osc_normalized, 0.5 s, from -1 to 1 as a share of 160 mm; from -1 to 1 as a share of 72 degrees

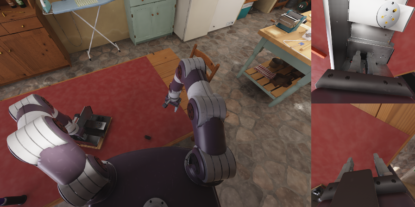R 481 -183 895, 0 1 -100, -62 -78 -1, 62. L 355 425 859, -1 1 -100, -29 -96 0, 19. Base. Camera 12 -8 1713, 53 -7 -84, -13 -99 0

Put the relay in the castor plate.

[0.000, 0.000, 0.000, 0.000, 0.000, 0.000, -0.33, -0.013, -0.003, -0.095, 0.000, 0.000, 0.000, 1.00, 0.000, 0.000, 0.000]
